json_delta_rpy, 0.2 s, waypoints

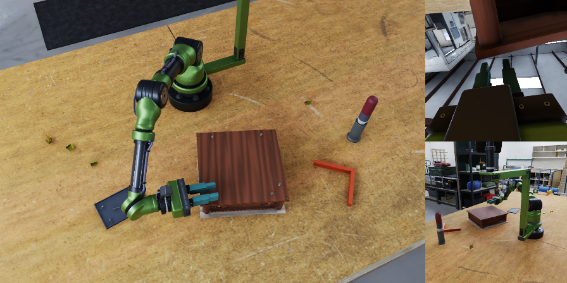R 474 -121 129, 17 98 -4, -99 17 0, 24. Camera 943 -341 1097, -53 24 -81, 41 91 1

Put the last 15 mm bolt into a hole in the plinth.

{"arm": {"position": {"x": -1.2, "y": -2.6, "z": 6.8}, "rotation": {"roll": 0.0, "pitch": -0.1, "yaw": 0.0}}}
